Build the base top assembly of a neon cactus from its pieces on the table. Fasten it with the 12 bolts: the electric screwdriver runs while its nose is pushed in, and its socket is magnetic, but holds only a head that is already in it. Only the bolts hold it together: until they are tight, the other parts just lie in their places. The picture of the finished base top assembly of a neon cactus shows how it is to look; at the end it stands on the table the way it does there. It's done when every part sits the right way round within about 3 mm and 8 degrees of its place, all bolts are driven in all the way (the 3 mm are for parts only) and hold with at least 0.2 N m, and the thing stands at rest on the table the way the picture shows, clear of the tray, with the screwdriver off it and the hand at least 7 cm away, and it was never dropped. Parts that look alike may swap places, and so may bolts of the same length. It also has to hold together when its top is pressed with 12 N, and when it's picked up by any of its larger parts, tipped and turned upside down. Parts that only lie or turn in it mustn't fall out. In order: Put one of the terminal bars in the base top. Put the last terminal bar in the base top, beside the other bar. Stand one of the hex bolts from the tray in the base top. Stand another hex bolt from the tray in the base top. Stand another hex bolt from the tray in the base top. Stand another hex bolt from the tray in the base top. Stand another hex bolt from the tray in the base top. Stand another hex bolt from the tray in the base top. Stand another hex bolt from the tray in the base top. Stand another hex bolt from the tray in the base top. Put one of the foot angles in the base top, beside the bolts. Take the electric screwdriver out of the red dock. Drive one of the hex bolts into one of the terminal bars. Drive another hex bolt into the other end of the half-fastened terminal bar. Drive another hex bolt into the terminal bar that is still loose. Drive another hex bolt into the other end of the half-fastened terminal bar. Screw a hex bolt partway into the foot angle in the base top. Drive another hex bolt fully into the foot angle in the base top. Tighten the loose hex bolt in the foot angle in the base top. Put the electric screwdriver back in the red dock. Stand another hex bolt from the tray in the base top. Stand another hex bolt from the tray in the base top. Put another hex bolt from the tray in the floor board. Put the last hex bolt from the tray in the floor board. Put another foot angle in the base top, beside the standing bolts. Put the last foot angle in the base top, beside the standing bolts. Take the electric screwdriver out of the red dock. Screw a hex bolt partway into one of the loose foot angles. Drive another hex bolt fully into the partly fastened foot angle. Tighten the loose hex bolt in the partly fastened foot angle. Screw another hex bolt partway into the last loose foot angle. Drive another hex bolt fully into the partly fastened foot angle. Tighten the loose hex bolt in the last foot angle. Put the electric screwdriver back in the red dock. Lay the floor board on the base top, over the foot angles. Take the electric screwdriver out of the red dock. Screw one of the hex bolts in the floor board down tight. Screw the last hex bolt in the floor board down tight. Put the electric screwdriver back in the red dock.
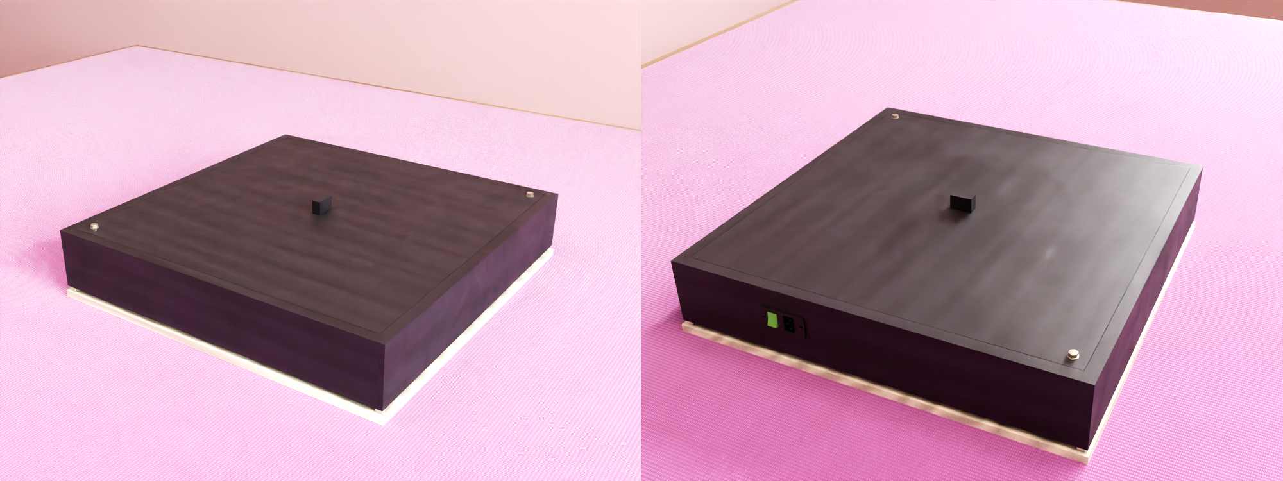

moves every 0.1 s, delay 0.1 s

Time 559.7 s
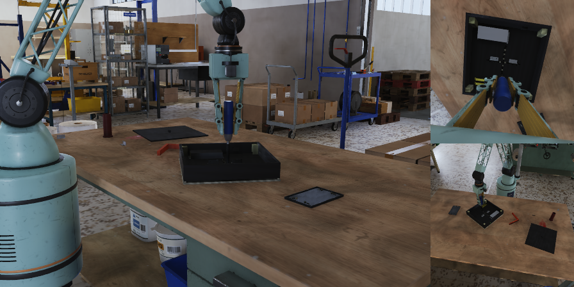C512 R510564599500600500599500513031e434392574

R500500500
R500499500
hold
hold
